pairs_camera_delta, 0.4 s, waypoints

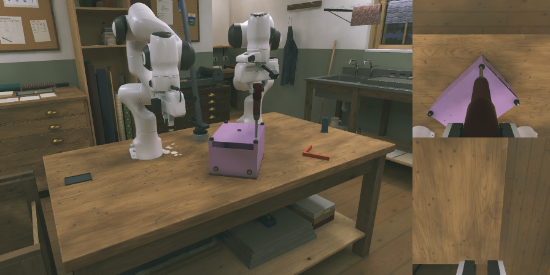R -127 -56 1010, 3 95 32, 51 26 -82, 13. L 205 -193 1190, 3 95 32, -86 19 -48, 36. Camera 592, -3 -95 -32

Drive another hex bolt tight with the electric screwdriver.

R: position x=+0 y=+0 z=+0 rotation rx=-0.1 ry=+0.0 rz=-0.1 | L: position x=+0 y=+3 z=+1 rotation rx=+0.0 ry=+0.0 rz=+0.1 grip=-10
